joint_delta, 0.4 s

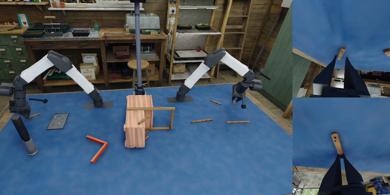R joints -78 31 89 41 85 -17, 155 -727 15, 15 -29 -94, 87 50 -1, 11. L joints -67 30 88 63 125 91, 159 684 28, -53 20 -82, -38 -93 1, 27. Camera 1113 -134 744, -82 14 -55, 15 99 2

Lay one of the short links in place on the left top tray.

R500500500500500500496 L497502513484504495500
